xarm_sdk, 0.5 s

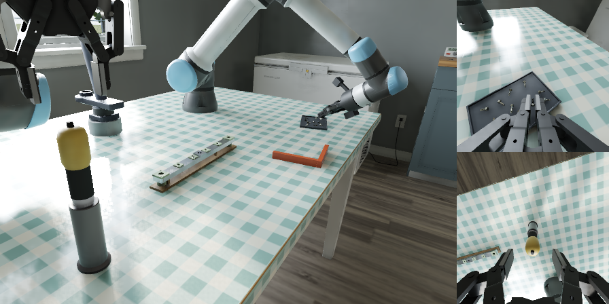R 508 -393 276, -1 0 -100, -26 -97 0, 63. L 544 555 38, -78 26 -57, 31 95 0, 6. Camera 843 -585 342, -49 78 -39, 84 54 3
right.set_servo_cartesian([507.7, -392.5, 276.5, -179.9, 0.3, -15.2])
right.set_gripper_position(622)
left.set_servo_cartesian([544.4, 554.9, 38.1, 179.7, -55.0, 162.1])
left.set_gripper_position(60)

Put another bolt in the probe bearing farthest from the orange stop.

right.set_servo_cartesian([507.8, -392.4, 276.5, -179.8, 0.5, -15.2])
left.set_servo_cartesian([544.7, 549.4, 55.2, 180.1, -54.9, 161.5])
left.set_gripper_position(2)
